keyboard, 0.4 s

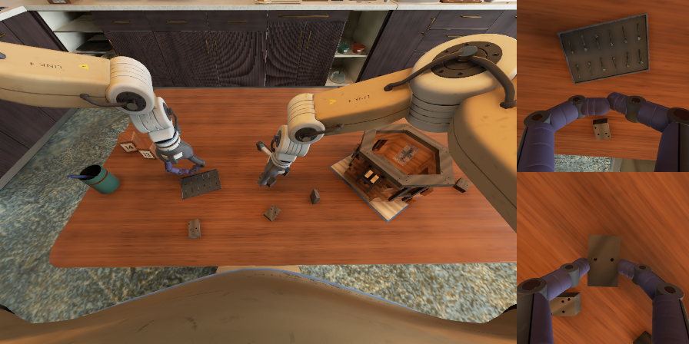R 38 517 330, -18 97 18, 71 0 71, 27, tips 0 -22 145, 0 22 146. L -230 473 320, 1 100 2, 99 -1 16, 0, tips 0 12 130, 0 -1 122. Base. Head 0 55. Camera 586, 0 82 57, 100 0 0

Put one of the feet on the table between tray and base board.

R> a1 f22 x15 thumb 0 0 1 L> d12 f33 k1 q3 j1 thumb 0 5 9 index 0 -12 11
